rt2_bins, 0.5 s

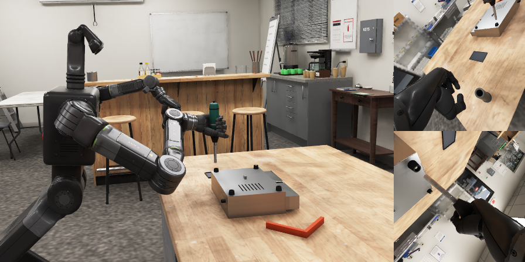R 581 -35 1000, 86 -50 -9, 48 86 -19, 0, tips 37 64 102, 20 34 73, 5 32 73, -9 28 69, -21 27 68. L 420 434 964, 0 -1 -100, -87 49 0, 4, tips 17 -33 107, 18 -61 108, 6 -43 74, -10 -40 66, -21 -39 59. Base. Camera 179 -1571 1303, 17 97 -19, 98 -18 -4

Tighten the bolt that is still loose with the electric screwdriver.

0 158 125 127 129 129 109 255 128 128 128 128 128 128 128 128 128 128 128 128 128 128 128 128 128 128 128 128 128 245 128 128 128 128 128 128 128 128 128 128 128 128 128 128 128 128 128 128
